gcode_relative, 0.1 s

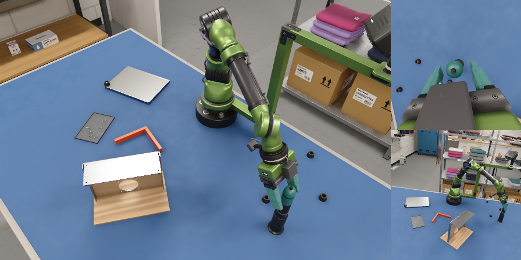R 237 460 172, -1 46 -89, 100 0 0, 66. Camera 737 625 913, -49 -49 -72, -72 70 1

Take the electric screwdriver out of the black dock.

G91 G1 X-0.1 Y3.3 Z-6.4 A0.0 B0.0 C0.0 S56.4
